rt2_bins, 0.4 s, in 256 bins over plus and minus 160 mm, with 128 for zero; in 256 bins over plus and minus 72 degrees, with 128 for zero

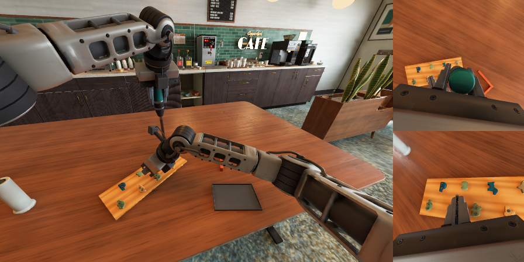R 498 94 66, 28 62 -74, 85 -52 -12, 2. L 602 31 282, 41 14 -90, 34 -94 1, 32. Base. Head -10 31. Camera 129 -16 428, 85 -15 -51, -18 -98 0

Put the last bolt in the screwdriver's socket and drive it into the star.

0 80 101 139 157 118 168 244 83 140 128 128 129 128 203 128 128 128 128 128
